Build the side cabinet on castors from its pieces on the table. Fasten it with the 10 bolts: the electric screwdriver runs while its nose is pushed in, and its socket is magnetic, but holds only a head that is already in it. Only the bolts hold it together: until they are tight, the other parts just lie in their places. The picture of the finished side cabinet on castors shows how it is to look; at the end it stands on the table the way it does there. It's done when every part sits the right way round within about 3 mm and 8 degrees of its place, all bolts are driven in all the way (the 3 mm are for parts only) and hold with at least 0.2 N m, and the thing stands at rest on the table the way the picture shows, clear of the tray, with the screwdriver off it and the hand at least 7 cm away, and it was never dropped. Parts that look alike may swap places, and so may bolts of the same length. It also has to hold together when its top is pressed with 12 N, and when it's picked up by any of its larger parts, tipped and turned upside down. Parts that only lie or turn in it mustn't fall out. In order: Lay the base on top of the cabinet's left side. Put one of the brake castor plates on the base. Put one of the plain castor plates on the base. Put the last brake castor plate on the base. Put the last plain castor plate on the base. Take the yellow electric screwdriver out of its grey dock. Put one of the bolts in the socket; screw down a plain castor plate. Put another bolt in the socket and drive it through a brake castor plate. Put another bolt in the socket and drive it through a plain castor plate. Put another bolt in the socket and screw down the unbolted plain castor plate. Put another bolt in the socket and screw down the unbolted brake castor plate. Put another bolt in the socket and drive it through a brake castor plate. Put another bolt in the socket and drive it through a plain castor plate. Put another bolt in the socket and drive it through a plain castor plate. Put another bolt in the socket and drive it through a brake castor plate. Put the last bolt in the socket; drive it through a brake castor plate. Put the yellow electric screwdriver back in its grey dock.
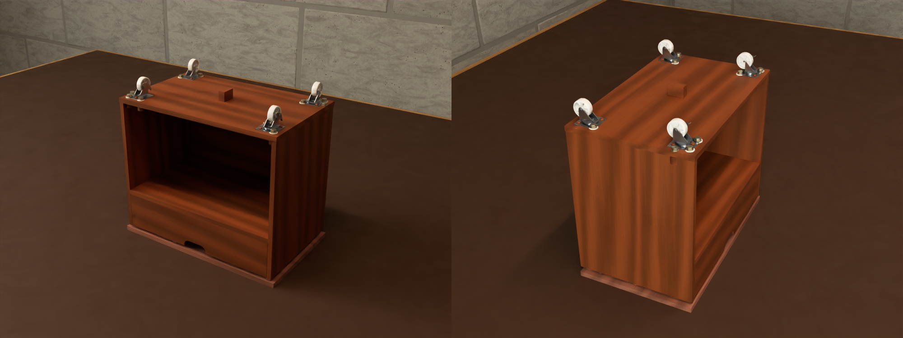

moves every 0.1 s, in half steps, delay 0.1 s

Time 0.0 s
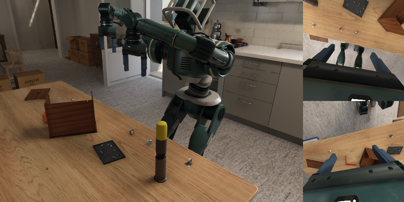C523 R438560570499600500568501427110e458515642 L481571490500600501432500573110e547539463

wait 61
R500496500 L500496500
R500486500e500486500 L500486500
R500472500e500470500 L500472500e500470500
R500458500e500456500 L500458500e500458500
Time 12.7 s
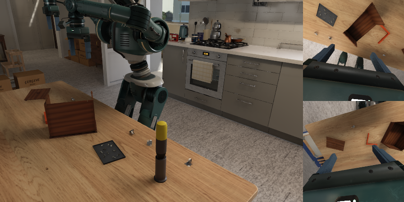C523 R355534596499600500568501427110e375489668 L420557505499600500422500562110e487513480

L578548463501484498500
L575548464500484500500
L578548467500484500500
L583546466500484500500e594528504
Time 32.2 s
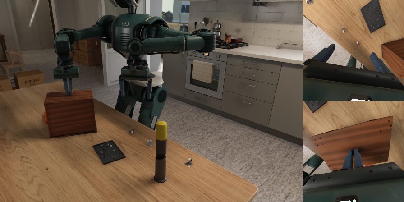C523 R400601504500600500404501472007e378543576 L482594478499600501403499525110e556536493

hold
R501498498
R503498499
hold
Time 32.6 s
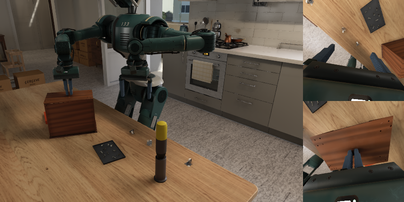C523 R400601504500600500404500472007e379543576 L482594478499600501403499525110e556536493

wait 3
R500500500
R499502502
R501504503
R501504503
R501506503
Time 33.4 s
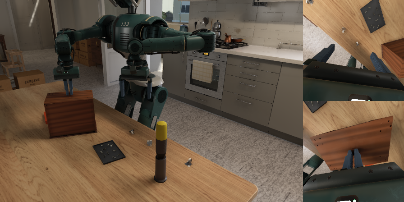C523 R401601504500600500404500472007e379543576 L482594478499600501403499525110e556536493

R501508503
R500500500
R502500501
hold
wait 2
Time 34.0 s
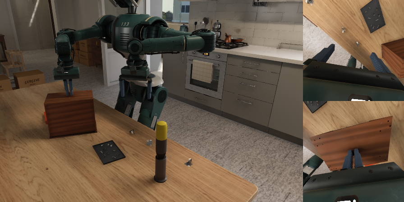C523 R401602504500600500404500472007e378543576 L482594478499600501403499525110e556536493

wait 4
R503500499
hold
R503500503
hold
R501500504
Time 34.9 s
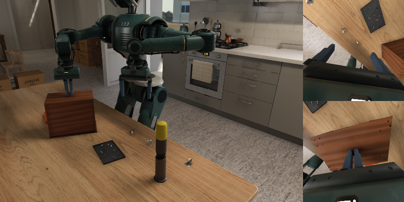C523 R401601504500600500404500472007e378543576 L482594478499600501403499525110e556536493

R499502504
R497500503
R497500501
R496500499
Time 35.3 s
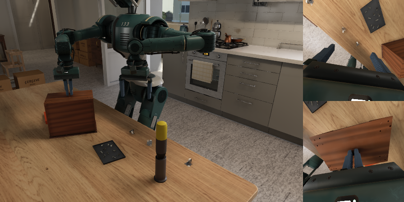C523 R400601504500600500404500472007e378543576 L482594478499600501403499525110e556536493

R499500497
R501500496
R504498495
R505498497
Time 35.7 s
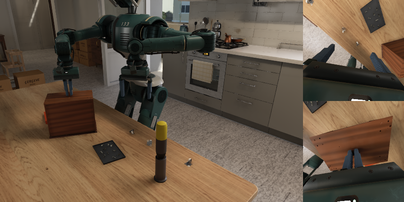C523 R400602504500600500404500472007e379543575 L482594478499600501403499525110e556536493

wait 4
R503500499
R502504501
hold
R500506500
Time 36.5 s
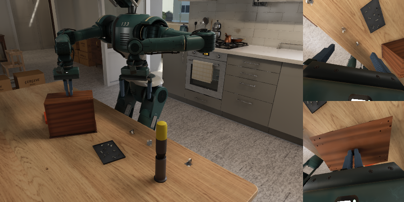C523 R400602504500600500404500472007e379543575 L482594478499600501403499525110e556536493

hold
R500500500
hold
hold
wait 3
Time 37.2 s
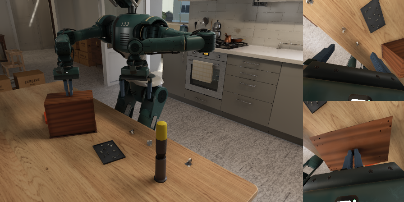C523 R400602504500600500404500472007e379543575 L482594478499600501403499525110e556536493

hold
R500502500
hold
R500504500
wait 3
R502504501
R503504499
R501504498
R499504497
R498504499
hold
hold
R497504501
R499504504
R501504503
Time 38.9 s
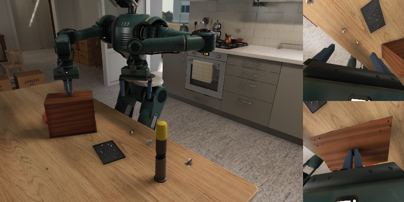C523 R400602504500600500404500472007e379543575 L482594478499600501403499525110e556536493

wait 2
R504504501
R504504499
R505504497
hold
R506504496
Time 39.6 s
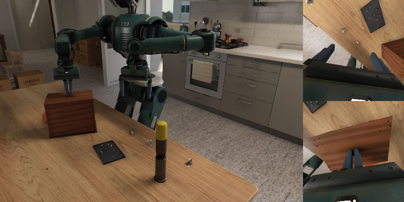C523 R400602504500600500404500472007e379543575 L482594478499600501403499525110e556536492

R504504495
R502504494
hold
R501502498
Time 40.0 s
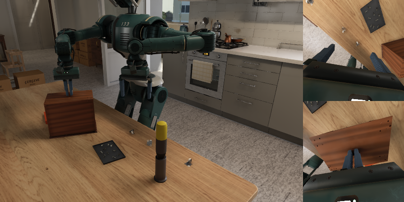C523 R401601503500600501404500472007e380543575 L482594478499600501403499525110e556536493

R499504497
R496504499
R494502500
R494502500
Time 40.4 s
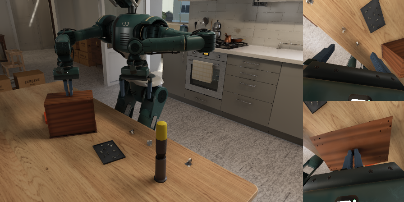C523 R401601503500600501404500472007e379543575 L482594478499600501403499525110e556536493

R493504502
R493504502
hold
R496504499
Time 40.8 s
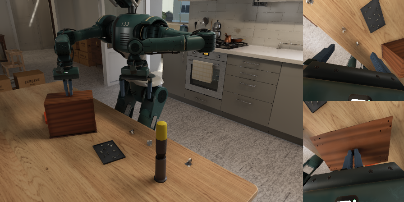C523 R400602504500600500404500471007e379543576 L482594478499600501403499525110e556536493

hold
R498504499500498500500
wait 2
R497504501
R499504504
R501504504
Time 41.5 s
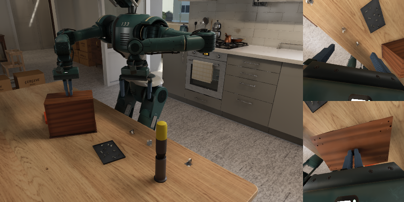C523 R400602504501600500404501471007e379543576 L482594478499600501403499525110e556536493

hold
R503504503
R505504504502498501500
R507504504
R509504503
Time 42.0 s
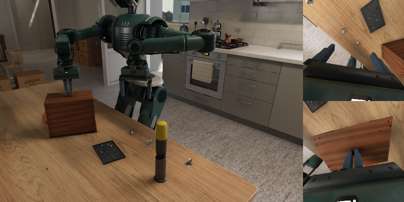C523 R400602504500600500404500471007e378543576 L482594478499600501403499525110e556536492

R510504501
hold
R506504500501500498500
R504504499
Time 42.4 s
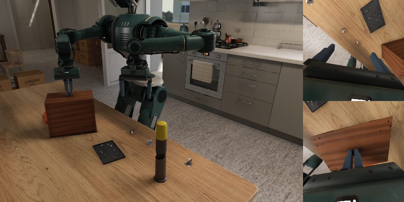C523 R401601504499600500405499470007e379543576 L482594478499600501403499525110e556536492

hold
R503502499
R503504499
hold
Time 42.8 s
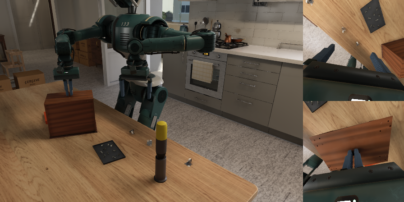C523 R400602504500600500404500470007e379543575 L482594478499600501403499525110e556536493

R504504501
hold
R502504501
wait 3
R503504499
R503504497
R502504494
hold
R500504494500500500500
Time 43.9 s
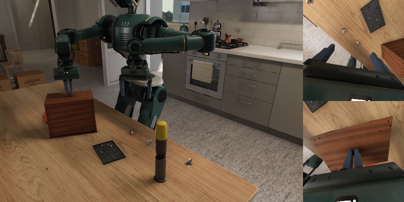C523 R401602504500600500404500470007e379543575 L482594478499600501403499525110e556536493

R500504494
R498504493
R494504494
R493504496
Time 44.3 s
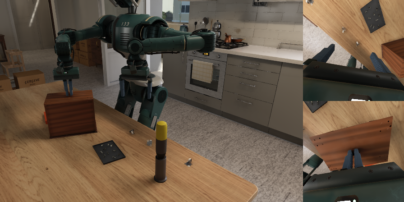C523 R401601503500600501404500471007e380543574 L482594478499600501403499525110e556536493

R491502497
R489504496
R492504499500502500500
R496502501
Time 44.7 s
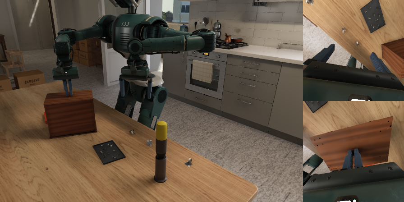C523 R400601503501600501405501470007e380543575 L482594478499600501403499525110e556536493

R496500501
R497496501
R496496499499500502500
R495500496
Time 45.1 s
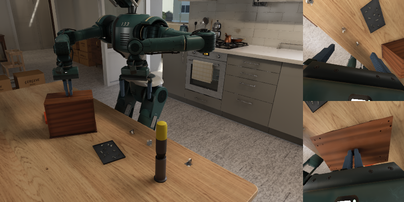C523 R400601504501600502404501471007e379543575 L482594478499600501403499525110e556536492

R497504497499498502500
R498504499
R498504499
R500504500500500500500
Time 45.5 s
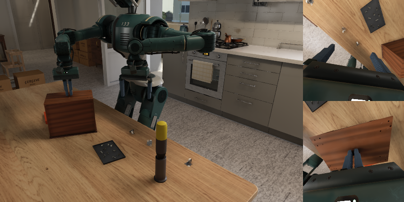C523 R400601503500600501405501470007e379543575 L482594478499600501403499525110e556536493

hold
R499504502
R498504506
R495504509
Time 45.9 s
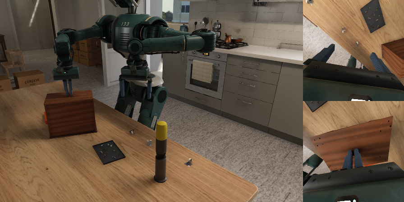C523 R400602504500600501405501470007e379543575 L482594478499600501403499525110e556536493

R495504509
R497504508
R499504508
hold
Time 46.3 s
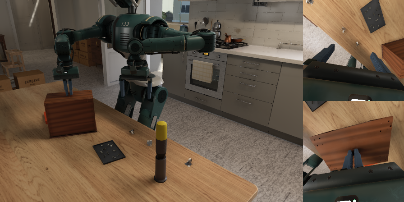C523 R400601505501600500405501470007e378543576 L482594478499600501403499525110e556536493

R502504507
R504504506
R506506506
R509504505
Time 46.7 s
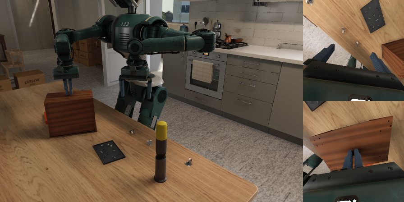C523 R400601505500600500405500470007e377543577 L482594478499600501403499525110e556536493

R511504504
R508504501
R504506499501500498500
R506504502
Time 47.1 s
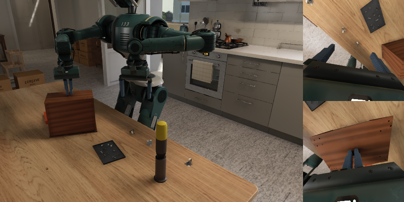C523 R400601505499600501405500470007e378542576 L482594478499600501403499525110e556536493

R507502504
R511498506
R511496504
R508500501
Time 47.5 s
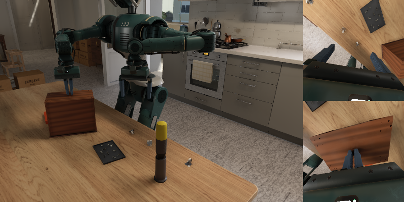C523 R401601505499600500405499470007e378542576 L482594478499600501403499525110e556536493

R507502498
R505504497
hold
R503502499
